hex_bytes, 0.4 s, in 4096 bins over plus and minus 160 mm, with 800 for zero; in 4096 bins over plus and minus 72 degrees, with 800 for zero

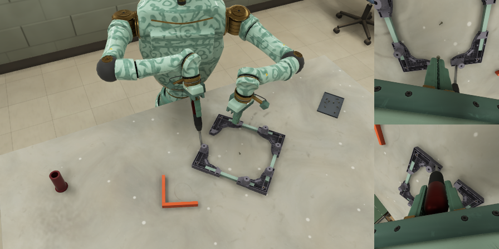R 40 920 874, 16 91 -39, -32 42 85, 32. L 192 925 835, -9 100 -2, -69 -8 -72, 2. Base. Camera 1086, 0 75 66, 100 0 0

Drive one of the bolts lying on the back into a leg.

7FE7EF7AB8108047FFFFF72693476778474739CFED800800800
